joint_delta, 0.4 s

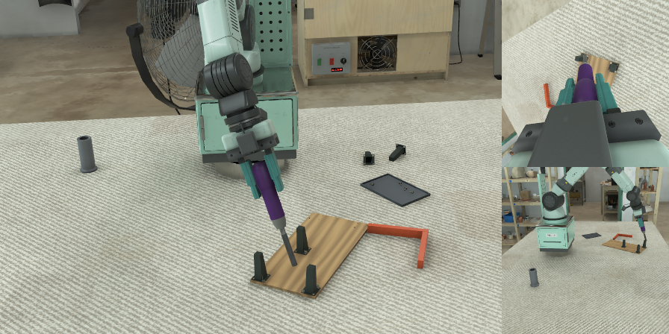R joints 9 41 12 99 23 23 -13, 576 30 214, 32 28 -90, -9 -94 -33, 35. Camera 1819 -7 840, -91 0 -42, 3 100 -4

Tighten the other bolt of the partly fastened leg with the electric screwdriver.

R463475465472480557546490
